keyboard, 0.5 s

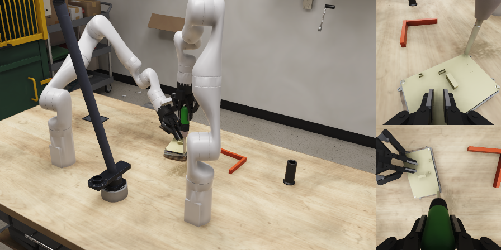R 6 695 1486, -1 100 0, 85 1 -53, 36. L -23 856 1609, 51 67 -54, -73 0 -68, 14. Camera 917, 1 45 89, 100 -2 0

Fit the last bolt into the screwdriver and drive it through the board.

R> f4 s1 x10 L> f3
